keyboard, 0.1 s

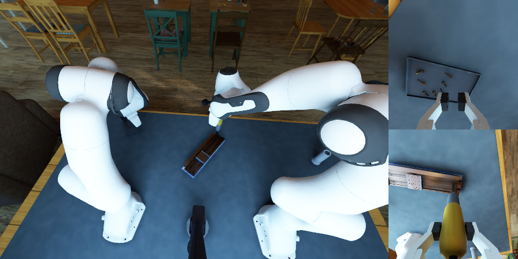R 136 675 570, 1 100 -1, 50 0 87, 34. L -396 843 677, 9 100 -1, 69 -7 -72, 14. Camera 904, 0 81 59, 100 0 0

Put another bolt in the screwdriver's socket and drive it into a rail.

R> x34 L> a2 f8 w2 j1
